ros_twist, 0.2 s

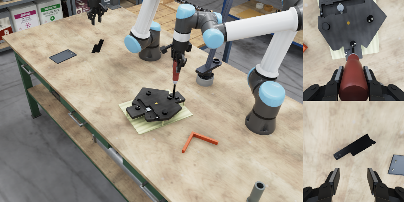R 261 -720 191, 0 0 -100, 98 21 0, 50. L 301 32 253, 3 -3 -100, -38 -93 1, 36. Camera 1241 849 1063, -53 -55 -64, -74 67 4

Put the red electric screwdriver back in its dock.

right_twist: {linear: {x: 0.000, y: 0.000, z: 0.000}, angular: {x: 0.00, y: 0.00, z: 0.00}}
right_gripper: {position: 0.050}
left_twist: {linear: {x: 0.000, y: 0.000, z: 0.057}, angular: {x: 0.00, y: 0.00, z: 0.00}}
left_gripper: {position: 0.027}
